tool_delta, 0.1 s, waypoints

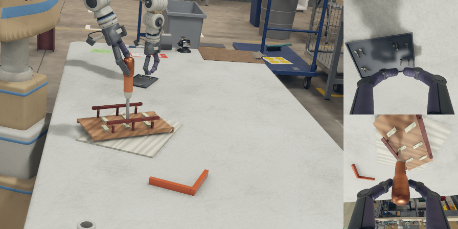R -88 515 1690, 45 89 -4, 12 -1 99, 29, tips 0 -24 145, 0 22 146. L -23 710 2292, 3 100 6, 42 -7 91, 8, tips 0 13 130, 0 -12 130. Base. Camera 739, 3 36 93, 100 -9 0

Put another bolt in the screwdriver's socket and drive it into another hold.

R500500501500500500486t500523490i500467484 L500500499501500499501t500500500i500500500 B500500500
